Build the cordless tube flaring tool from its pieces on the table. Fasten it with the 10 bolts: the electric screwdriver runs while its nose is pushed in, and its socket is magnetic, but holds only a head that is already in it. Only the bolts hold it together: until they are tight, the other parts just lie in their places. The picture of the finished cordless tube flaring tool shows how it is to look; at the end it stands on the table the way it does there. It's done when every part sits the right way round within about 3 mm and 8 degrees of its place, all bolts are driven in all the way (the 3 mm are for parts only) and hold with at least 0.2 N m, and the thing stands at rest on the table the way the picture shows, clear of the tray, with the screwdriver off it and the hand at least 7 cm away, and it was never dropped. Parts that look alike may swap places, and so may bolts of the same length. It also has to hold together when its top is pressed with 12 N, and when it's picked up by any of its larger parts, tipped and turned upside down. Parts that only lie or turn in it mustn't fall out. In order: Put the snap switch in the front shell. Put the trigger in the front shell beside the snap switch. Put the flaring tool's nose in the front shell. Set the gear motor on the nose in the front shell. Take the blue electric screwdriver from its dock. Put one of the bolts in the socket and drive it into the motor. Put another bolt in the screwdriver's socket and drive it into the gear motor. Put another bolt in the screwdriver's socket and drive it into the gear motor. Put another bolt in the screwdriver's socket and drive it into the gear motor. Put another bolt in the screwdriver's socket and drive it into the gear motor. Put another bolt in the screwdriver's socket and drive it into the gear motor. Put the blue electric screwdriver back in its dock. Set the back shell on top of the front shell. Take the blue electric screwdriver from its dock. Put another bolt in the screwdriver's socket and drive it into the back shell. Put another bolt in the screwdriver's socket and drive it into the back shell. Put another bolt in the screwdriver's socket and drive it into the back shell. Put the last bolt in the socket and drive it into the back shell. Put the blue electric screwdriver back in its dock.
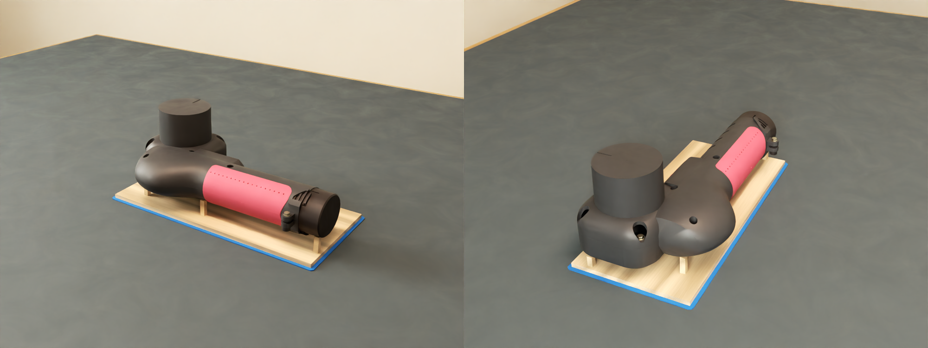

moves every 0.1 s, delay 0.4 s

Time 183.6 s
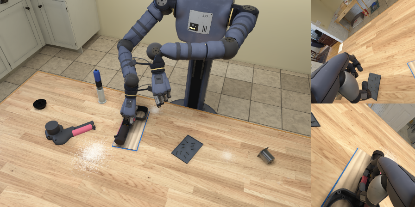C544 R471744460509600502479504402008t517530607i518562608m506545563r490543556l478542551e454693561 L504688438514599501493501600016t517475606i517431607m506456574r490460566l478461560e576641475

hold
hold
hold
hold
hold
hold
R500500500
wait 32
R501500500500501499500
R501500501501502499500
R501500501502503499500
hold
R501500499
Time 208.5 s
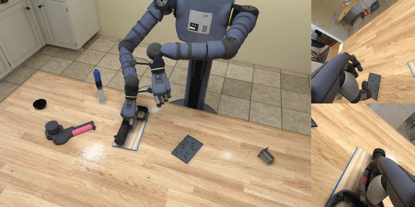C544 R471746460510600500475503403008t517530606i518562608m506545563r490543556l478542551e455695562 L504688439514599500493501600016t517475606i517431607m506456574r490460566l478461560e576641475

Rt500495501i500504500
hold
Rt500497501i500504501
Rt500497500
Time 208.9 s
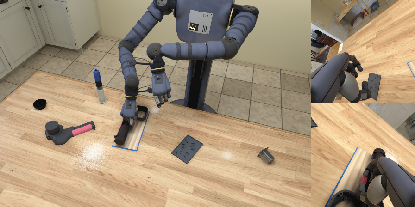C544 R472746460510600500475502403010t517529606i518563607m506545563r490543556l478542551e455695562 L505688439514599500493501600016t517475606i517431607m506456574r490460566l478461560e576641475

Ri499502500
Ri499501500
Ri500499500
Ri500499500
hold
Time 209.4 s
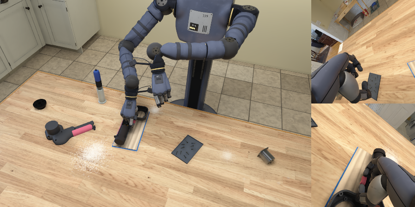C544 R472747460510600500475503403016t517525606i518568608m506545563r490543556l478542551e455695562 L505688438514599501493501600016t517475606i517431607m506456574r490460566l478461560e576641475

hold
Rt500499502
hold
hold
hold
hold
hold
hold
hold
hold
Rt500498501
hold
hold
hold
hold
hold
hold
hold
hold
hold
hold
hold
Rt500499501
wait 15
Ri501499500
hold
hold
Ri499500500
hold
Rt500499500
hold
hold
hold
Ri500501500
hold
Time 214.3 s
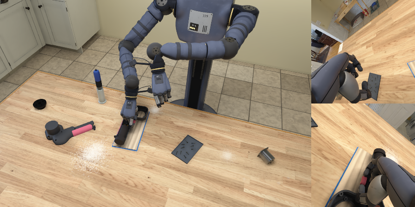C544 R472747460510599500475503403016t517525606i517568608m506545563r490543556l478542551e455695562 L505688438514599501493501600016t517475606i517431607m506456574r490460566l478461560e576641475

hold
hold
Ri500499500
hold
hold
Rt501500500
hold
hold
hold
Rt500499500
hold
hold
Rt499500500
hold
hold
Ri501500499
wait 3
Rt500499501i499500501
hold
Rt500499500
hold
hold
Rt500500501m500499508r500498507l501498506
Ri500498499m500499511r500498510l501498508
Rt501503500i501496498m500499507r500499507l501498505
Ri501495498m500500498r500501499l500501499
Rt501503500m500500497r500500497l500500497
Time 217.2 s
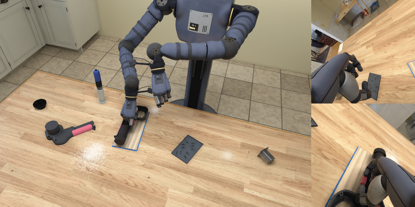C544 R472747460510600500475503403017t516525605i517568608m506545563r490543556l478541551e455695562 L504688438514599501493500600016t517475606i517431607m506456574r490460566l478461560e576641475

Ri500496499m500500497r500500497
Rt500500501i500498500m500500497r500500497l500501498
Rt500499501m500501498r500501498l500501499
Rt500498501i500499500m500501500r500501500
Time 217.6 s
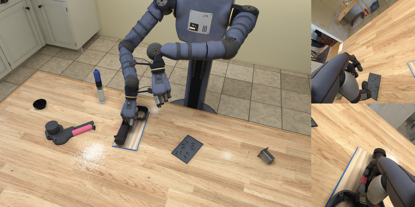C544 R472747460510599500475503403013t517527605i518566607m506543569r490541562l479540556e455695562 L505688438514599501493500600016t517475606i517431607m506456574r490460566l478461560e576641475

Rm500500502r500500502l500499502
Rm500499503
Rm500499503r500499502l500499502
Rt500498501m500500503r500499502l500500502
hold
Rm500500502r500500502
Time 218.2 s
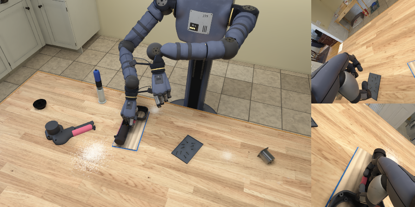C544 R472747460510599500475503403013t517527606i517566608m506544568r490542560l479540554e455695562 L505688438514599501493500600016t517475606i517431607m506456574r490460566l478461560e576641475

Rl501500501
hold
hold
Ri500500499m500500501r500500501l500500501
hold
hold
Ri500499500
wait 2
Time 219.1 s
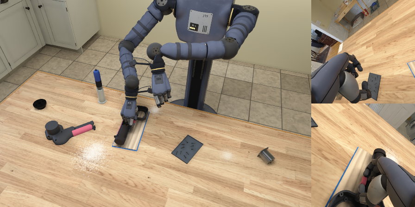C544 R472747460510599500475503403014t517526606i517566607m506543573r490541565l479540558e455695562 L505688438514599501493500600016t517475606i517431607m506456574r490460566l478461560e576641475

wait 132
R499497501
R499491501
R498484500t500501500i500501500m500500501r500500501l500499501
R499480500t500501500
R499480504
R499482511
R501489523e487494520
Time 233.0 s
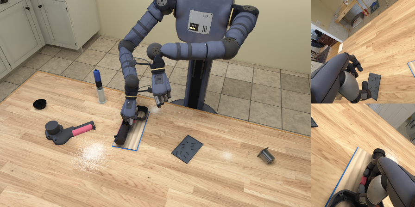C544 R471745460510600501475503403015t517525606i517566608m506543573r490541565l479540559e455694562 L504688438514599501493500600016t517475606i517431607m506456574r490460566l478461560e576641475

R502496536
R502499541
R501499539
R500499533
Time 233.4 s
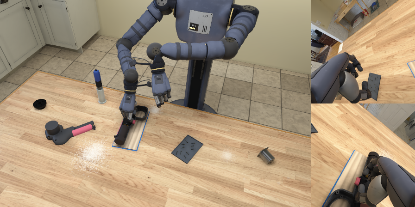C544 R471737462510600500475503403014t517526606i517568608m506543574r490541566l479539560e452692564 L504688438514599501493500600016t517475606i517431607m506456574r490460566l478461560e576641475

R500500527
R500500520
R500500513
R500501507
